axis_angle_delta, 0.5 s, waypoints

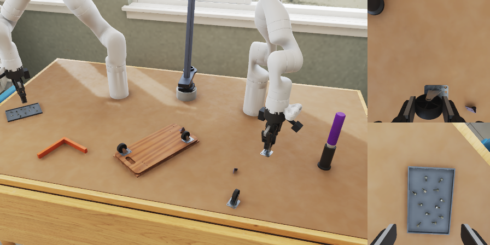R 306 -686 86, 0 0 -100, -71 -71 0, 85. L 421 399 111, 1 0 -100, 91 -41 1, 38. Camera 1430 303 868, -80 -18 -57, -22 98 0

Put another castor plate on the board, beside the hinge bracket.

right position: 0.0 0.0 0.0
left position: -1.8 -7.0 2.4; rotation: 0.00 0.01 -1.00 33.0; gripper: 2.5
